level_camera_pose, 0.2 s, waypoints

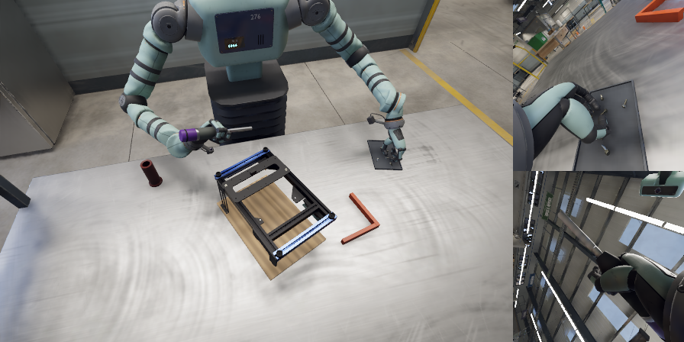R -100 489 512, 67 -9 -74, 34 -85 41, 0, tips 31 55 85, 16 28 62, 5 27 61. L 465 741 660, -13 99 -7, -48 0 88, 5, tips 15 -27 91, 15 -53 92, 6 -37 62. Base. Camera 744, -3 77 64, 100 4 0
R475622378567491426534415541000t500500500i500500500m500500500 L616685415487599493452500588005t500500500i500500500m500500500 B500500500

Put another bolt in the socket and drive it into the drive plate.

R475622378567492426534415541000t498504498i502509483m500512485 L616687415487599492451501587005 B500499500
